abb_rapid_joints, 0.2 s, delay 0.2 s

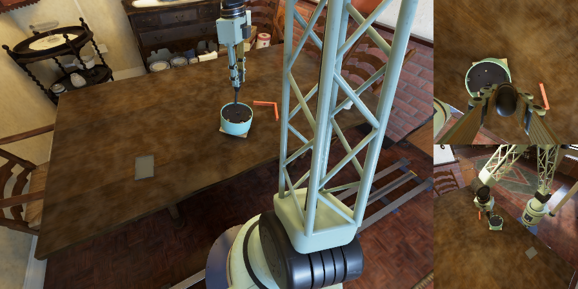R joints 14 26 106 -10 55 141, 668 -202 227, -15 -10 -98, 53 -85 1, 36. Torso joints 7. Base. Camera 48 180 670, 56 -25 -79, -41 -91 0
MoveAbsJ [13.6,26.1,105.6,-9.7,55.5,140.5], vmax, fine, tool0;
g_MoveTo 35.8;
Set_torso [7.3];
Set_base [0.0,0.0,0.0];

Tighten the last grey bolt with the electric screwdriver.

MoveAbsJ [13.2,25.5,106.2,-10.5,54.7,136.1], vmax, fine, tool0;
g_MoveTo 26.4;
Set_base [0.0,0.1,0.0];
